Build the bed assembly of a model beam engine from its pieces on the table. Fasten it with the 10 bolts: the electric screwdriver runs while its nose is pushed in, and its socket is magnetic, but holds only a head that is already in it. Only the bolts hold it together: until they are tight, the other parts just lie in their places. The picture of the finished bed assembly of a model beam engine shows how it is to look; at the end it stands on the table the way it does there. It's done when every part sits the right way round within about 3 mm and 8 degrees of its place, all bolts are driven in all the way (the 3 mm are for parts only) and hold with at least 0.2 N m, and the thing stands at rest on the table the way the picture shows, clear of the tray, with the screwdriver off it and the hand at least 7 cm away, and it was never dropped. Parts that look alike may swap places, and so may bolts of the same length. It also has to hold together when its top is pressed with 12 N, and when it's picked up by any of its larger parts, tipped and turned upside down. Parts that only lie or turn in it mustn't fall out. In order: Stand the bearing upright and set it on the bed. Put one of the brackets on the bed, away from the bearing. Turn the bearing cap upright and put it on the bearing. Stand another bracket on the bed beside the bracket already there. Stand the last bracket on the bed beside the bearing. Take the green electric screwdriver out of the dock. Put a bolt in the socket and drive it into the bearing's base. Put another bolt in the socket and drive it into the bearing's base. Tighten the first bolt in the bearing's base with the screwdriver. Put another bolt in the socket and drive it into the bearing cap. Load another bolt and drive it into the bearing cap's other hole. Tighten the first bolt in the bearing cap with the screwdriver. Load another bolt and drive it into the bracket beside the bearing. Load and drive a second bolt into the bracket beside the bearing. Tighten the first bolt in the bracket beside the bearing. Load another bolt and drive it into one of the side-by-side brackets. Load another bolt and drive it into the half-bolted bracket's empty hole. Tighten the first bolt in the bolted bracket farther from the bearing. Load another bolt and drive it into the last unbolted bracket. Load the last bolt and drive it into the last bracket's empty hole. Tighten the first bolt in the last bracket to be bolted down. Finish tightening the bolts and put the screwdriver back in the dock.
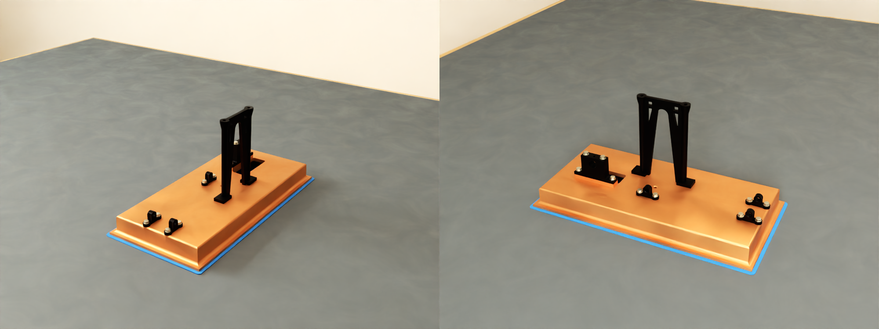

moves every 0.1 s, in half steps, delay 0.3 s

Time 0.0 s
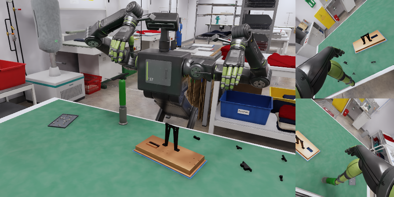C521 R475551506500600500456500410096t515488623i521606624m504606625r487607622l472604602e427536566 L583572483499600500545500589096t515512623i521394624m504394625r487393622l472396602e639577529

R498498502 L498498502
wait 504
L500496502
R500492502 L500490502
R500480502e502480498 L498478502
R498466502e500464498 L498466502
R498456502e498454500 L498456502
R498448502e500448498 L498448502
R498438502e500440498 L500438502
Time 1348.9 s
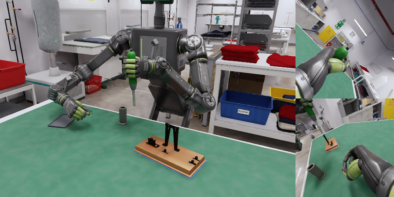C521 R433620505586550513520491403000t517539606i519552608m507544571r490541563l478539557e402592595 L467550478402494484483513598000t535437603i520464570m506465569r491469565l479470563e569607512

R553482487508506467500 L451468548500512498500r498488489e447472476
R553482487510504467500 L465474536500508498500l500490486e468462466
R555484486510504465500 L477482524500506498500
R558482484508506465500 L489490514
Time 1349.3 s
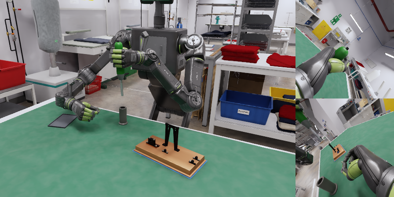C521 R446615501597522511513493401000t517539606i519552608m507544571r490541563l478539557e409599593 L452542491400494494493513599000t535437603i520464570m506465569r491469565l479470563e550603509

R557482486508506467500
R553484489508506469500
R549486489507504473500 Lm499489489
R538488491506504479500 Lr499488489l500491485
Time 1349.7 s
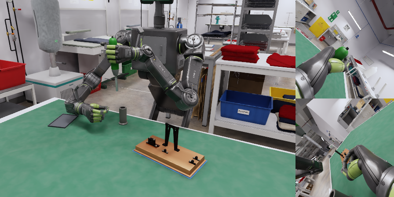C521 R458610497600496509509497400000t517539606i519552608m507544571r490541563l478539557e417605592 L448540495400494496495513599000t535437603i520464570m506465569r491469565l479470563e546600507

R525492494504502487500e515508497 Li501493486
R513494498501502492500
hold
hold
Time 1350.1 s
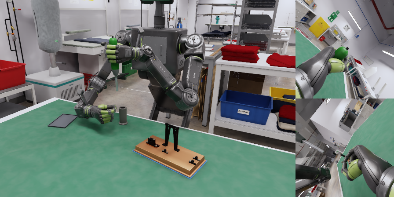C521 R466608495598480506506500400000t517539606i519552608m507544571r490541563l478539557e422609591 L448540495400494496495513599000t535437603i520464570m505466569r491469565l478470563e546600507

Lm500488490
hold
R502498500
hold
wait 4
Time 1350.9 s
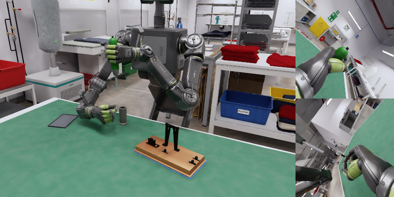C521 R467607495597478505505500400000t517539606i519552608m507544571r490541563l478539557e423610591 L448540495400494496495513599000t535437603i520464570m505465569r491469565l478470563e546600507

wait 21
R502498502500496500500 L502502502
R502498500500492498500 L501516504498504498500
R504498501501488496500 L499532504498510498500e530510501
R504496501501488496500 L501546504500512500500
R504498499500490498500 L503548507500512500500e543516510
L503536507
R502498502 L501522504500504498500
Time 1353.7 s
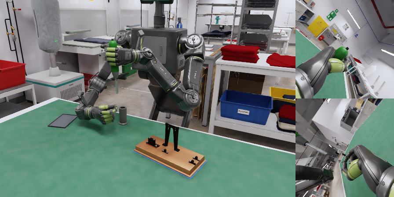C521 R467607495596475511512500401000t517539606i519552608m507544571r490541563l478539557e424609587 L448545495400495501500513599000t535437603i520464570m505465569r491469565l478470563e552603509

L499516504
L499508504
L502502502
hold
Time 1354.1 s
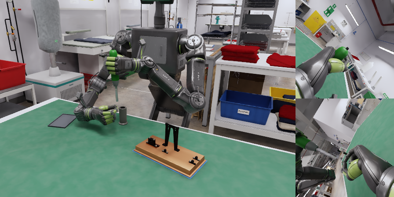C521 R467607495596475514515500401000t517539606i519552608m507544571r490541563l478539557e424608586 L448553496400494506505513599000t535437603i520464570m505465569r491469565l478470563e556605510

Ll500491485
Lm500488490
Rt500502499i500497498l501500500
Rt501503498i501495497m500500498r500500498l501501498
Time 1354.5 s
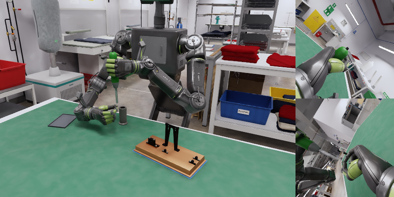C521 R467607495596475514515500401000t517539606i519552608m507544571r490541563l478539557e424608586 L448554496400494506505513599000t535437603i520464570m505465569r491469565l478470563e557606511

Rm500500497r500500497
hold
Rt500504499m500500497r500500497l500500498
Rm500500497l500500498
Rm500500497r500501497
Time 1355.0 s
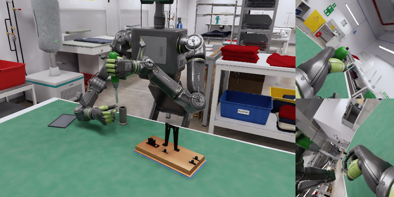C521 R467607495596475514515500401000t518539606i519552607m507544568r490541561l479540555e424609586 L448554496400494506505513599000t535437603i520464570m506465569r491469565l478470563e557606511

Rl500501498
Rm500501498
Rr500501499
hold
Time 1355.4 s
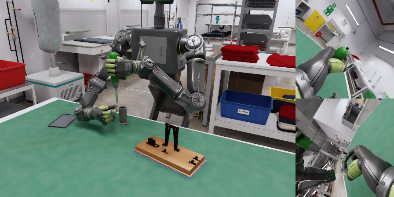C521 R467607495596475514515500401000t518539606i519552608m507544565r490541558l479540553e424609586 L448554496400494506505513599000t535437603i520464570m506465569r491469565l478470563e557606511

Ll501490484
hold
hold
hold
hold
hold
Ll500490485
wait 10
R502494500498498498500
R502492498499496496500
R502490498499498496500
R502490500499498496500 Li501492486
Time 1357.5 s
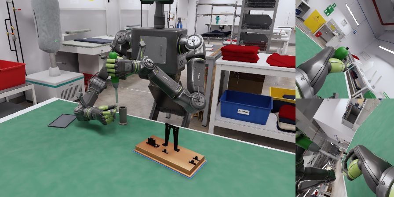C521 R467607495595474515515499401000t518539606i519552608m507545564r490542557l478541551e424608586 L448554496400494506505513599000t535437603i520464570m506465569r491469565l479470563e557606511

hold
R502496500
hold
hold
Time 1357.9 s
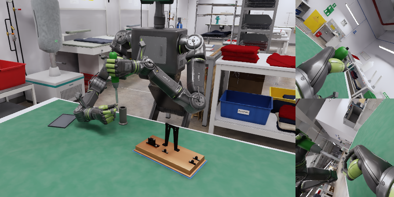C521 R467606495594472517517498401000t518539606i519552608m507545564r490542557l478541551e425608584 L448554496400494506505513599000t535437603i520464570m506465569r491469565l479470563e557606511

hold
hold
hold
Lm499489489
hold
Rt500503499
hold
Ll499491485
Lm500488490
hold
Ll500490486
hold
hold
hold
hold
Ll501490485
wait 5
R502496502
R499492504
R499490506
R501492504
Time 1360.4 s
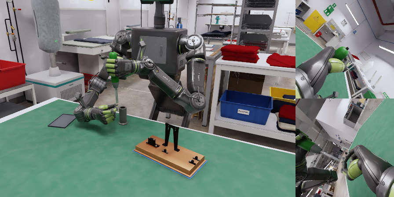C521 R467606494594472517517498401000t518539606i519552608m507545564r490542557l478541551e425608584 L448554496400494506505513599000t535437603i520464570m505465569r491469565l479470563e557606511

R502494502
R502492502 Ll500491485
hold
R502494500
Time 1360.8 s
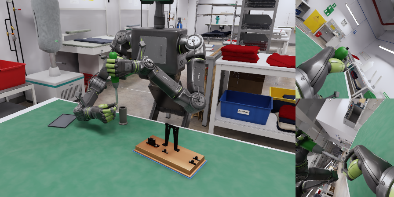C521 R467604495594472517517498401000t518539606i519552608m507545564r490542557l478541551e424608585 L448554496400494506505513599000t535437603i520464570m505465569r491469565l479470563e557606511

R502494500
Ri501495496
hold
hold
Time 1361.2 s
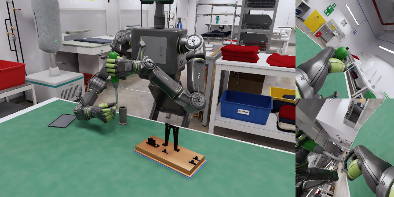C521 R467604495594472517517498401000t517539606i519552608m507545564r490542557l478541551e424608585 L448554496400494506505513599000t535437603i520464570m505465569r491469565l478470563e557606511

R502500502
R500506502t501503499
R502508500
R504508501
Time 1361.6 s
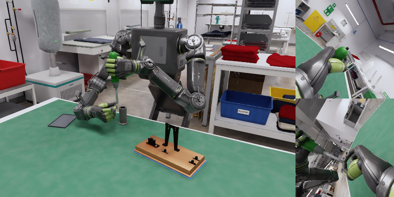C521 R467603495594472517517498401000t517539606i519552608m507545564r490542557l478541551e424608585 L448554496400495506505513599000t535437603i520464570m505465569r491469565l478470563e557606511

Lr498487489
R502502502
hold
hold
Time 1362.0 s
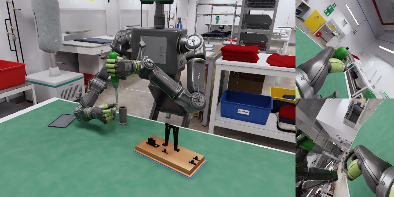C521 R467605495594472517517498401000t517539606i519552608m507545564r490542557l478541551e425608585 L448554496400494506505513599000t535437603i520464570m505465569r491469565l478470563e557606511

hold
hold
hold
hold
hold
hold
hold
Lr499487489
Ll500490485
hold
hold
hold
hold
Lm500488490
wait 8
R500494500500502500500
R500490500500504500500
R502490502
R502490502
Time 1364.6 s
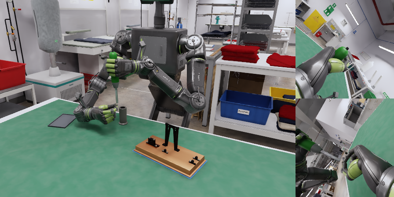C521 R467606495594472517517498401000t517539606i519552608m507545564r490542557l478541551e425609585 L448554496400494506505513599000t535437603i520464570m506465569r491469565l478470563e557606511

R502490500
R502492500 Lm499488490
R502494502
R502494502
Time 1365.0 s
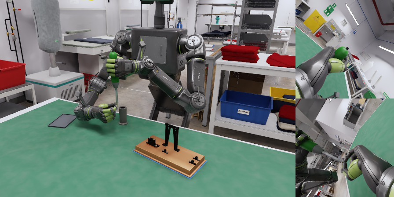C521 R467604495595472515515498401000t517539606i519552608m507545564r490542557l478541551e424609586 L448554496400494506505513599000t535437603i520464570m506465569r491469565l478470563e557606511

hold
R502496502500496500500
R502498500500482500500
R502498498500468500500 Lm500488490l501490485
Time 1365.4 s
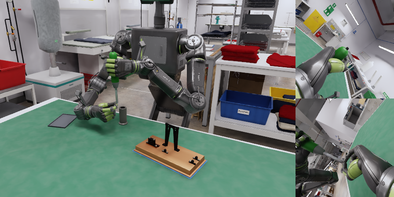C521 R467603495595472515515498401000t518539606i519552608m507545564r490542557l478541551e424609586 L448554496400494506505513599000t535437603i520464570m505465569r491469565l478470563e557606511

R504498499500464500500
R504496499500468502500
R502498502498482502500 Lr498487489
R501500504498494500500
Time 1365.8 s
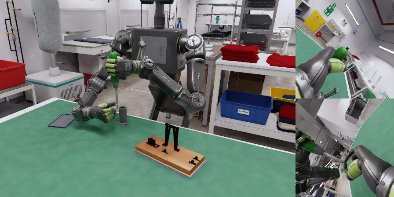C521 R467603495592471527528499404000t518539606i519552608m507545564r490542557l478541551e424606579 L448554497400494506505513599000t535437603i520464570m505465569r491469565l478470563e557606511

R501504504
R502506502 Ll500491485
R502508500
R502506500
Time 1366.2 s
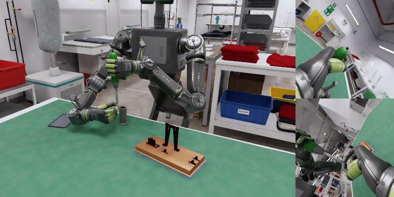C521 R467603495587471541542498409000t518539607i519552608m507545564r490542557l478541551e426601570 L448554496400494506505512599000t535437603i520464570m505465569r491469565l479470563e557606511

R502502500
hold
Rt500505497i500497499
R502498502
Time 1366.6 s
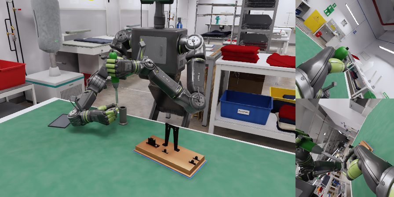C521 R467605495587471541542498409000t518539607i519551607m507545564r490542557l478541551e427601569 L448554496400494506505513599000t535437603i520464570m505465569r491469565l478470563e557606511

hold
hold
hold
hold
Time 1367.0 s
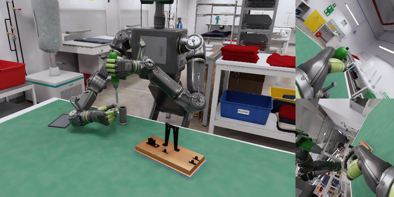C521 R467605495587472541542498409000t518540606i519550607m507545563r490542557l478541551e427601569 L448554496400494506505513599000t535437603i520464570m505465569r491469565l478470563e557606511

hold
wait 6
Lr499487489
hold
Rt500503498
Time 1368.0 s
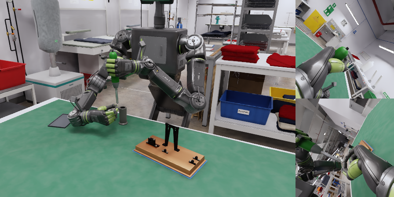C521 R467605495587472541542498409000t518540606i519550607m507545563r490542557l478541551e427601569 L448554496400495506505513599000t535437603i520464570m505465569r491469565l478470563e557606511

Rm500500501
Rl500500501
Rt500504498
hold
Rm500500499
Rl500500499
Lm500489489
hold
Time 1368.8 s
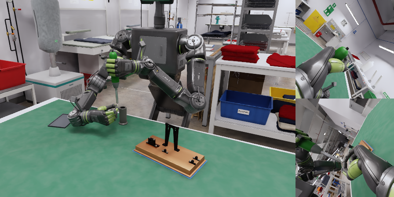C521 R467605495587472541542498409000t518540606i519550607m507545563r490543557l478541552e427601569 L448554496400495506505513599000t535437603i520464570m505465569r491469565l478470563e557606511

Rm500500501l501500500
Rr500500501l501500501
hold
Rr499500500
Lm500488490
Rm500500499l500500499
hold
Li500492486
Rm499500501
Rl500500501
hold
Lm499488490
Rm500500499l501500500
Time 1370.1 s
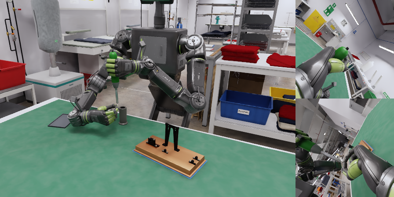C521 R467605495587472541542498409000t518540606i519550607m506545564r489542557l478541552e427601569 L448554496400495506505513599000t535437603i519464570m506465569r491469565l478470563e557606511

Li501492486r498487489
hold
hold
hold
hold
hold
hold
hold
Lm500488490
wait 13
Li501493486
hold
Lr499487489
hold
hold
Lm500489489
hold
hold
hold
hold
Lm500488490
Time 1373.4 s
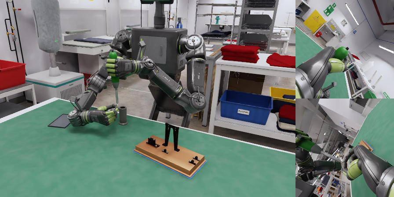C521 R467605495587472541542498409000t518540606i519550607m506545563r489542557l478541552e427601569 L448554496400495506505513599000t535437603i520464570m505465569r491469565l478470563e557606511

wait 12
Lm499488490
hold
hold
hold
hold
Lr498488489
hold
hold
hold
hold
Lm500488490
hold
hold
hold
hold
hold
hold
hold
hold
hold
Rt500502499i500500499m500500502r500500501l500500501
Rt500497500i499506500m500497504r500500502
Rt500493501i499510501m500498508r501499505l500499504 Lr499487489
Rm500500508
Ri499506501m500501506r500499503
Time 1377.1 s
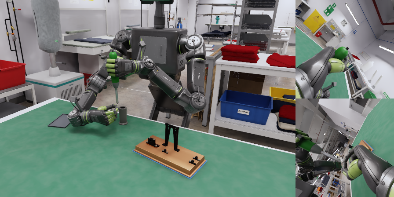C521 R467605495587472541542498409000t518540606i519550607m506545564r489542557l478541552e427601569 L448554496400495506505513599000t535437603i520464570m505465569r491469565l478470563e557606511

Rt500498500m500501504r500500502l500500502
Rr500500502
R500500500r500500502l500500502 Li501492486
R491506494500500502500r500500502
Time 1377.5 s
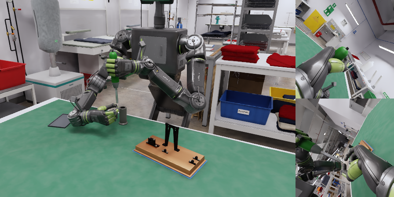C521 R467605495587472541542498409003t518533607i518561608m506543573r490541562l478540556e427601569 L448554496400494506505513599000t535437603i520464570m505465569r491469565l478470563e557606511

R485514483501502506500r500499502l501499502
R503518470501506516500r500499502
R530516461499508526500 L502496500
R549514456498510532500e499484484 L516494491500496500500
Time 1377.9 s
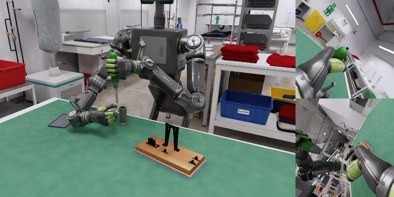C521 R465607494587472540542499409005t518533606i518562608m506543574r490541565l478540558e428599565 L448554496400494506505513599000t535437603i520464570m505465569r491469565l478470563e557606511

R557514457500510533500 L533490477500494500500
R559512458500512533500 L550486462498490498500m500489489e542484481
R561514456500512535500 L564484449498486498500
R561514454500512535500 L572486440500486498500e562480483
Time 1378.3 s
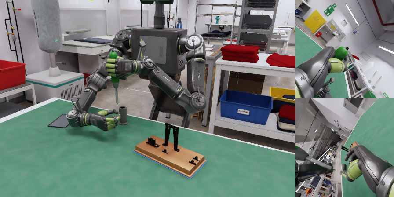C521 R472612484593490535536506407005t518533606i518562608m506543574r490540566l479539559e429596561 L450554494400494504503512599000t535437603i520464570m505465569r491469565l478470563e560606511

R559512456500512533500 L572492438500486500500
R552512461501512531500 L573494436500484500500e564480493
R545510466501510529500 L572496438500484498500
R535508476500508522500 L572496440498484498500m500488490
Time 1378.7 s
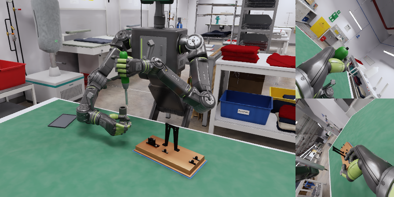C521 R486616473595514527525515404005t518533606i518562608m506543574r490540566l479539559e431593557 L464552482400494494493513599000t535437603i520464570m506466569r491469565l478470563e573603508

R525502484499506514500 L574498440498484500500e562480505
R513502494501504508500 L572498440500484500500
L570496442500484498500
L568498439500484498500e548474507
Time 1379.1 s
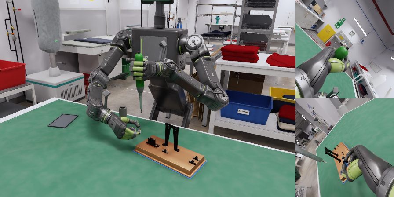C521 R494619466593530522516519403005t518533606i518562608m506543574r490540566l479539559e433591554 L478552468402494484483513598000t535437603i520464570m506466569r491469565l478470563e583600508

L568500437500484498500
L570496438500484498500
L572496440500484498500e537478507
L570502442500484500500
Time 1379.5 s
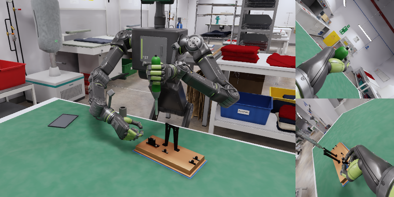C521 R496620465592534520514520403005t518533606i518562608m506543574r490540566l479539559e433590553 L496552452405494471470513595000t535437603i520464570m506465569r491469565l478470563e598594511

L567514443500484500500e526490515
R498496502 L563532446500484498500
L556548451500486498500m499488490
L546564460500488498500
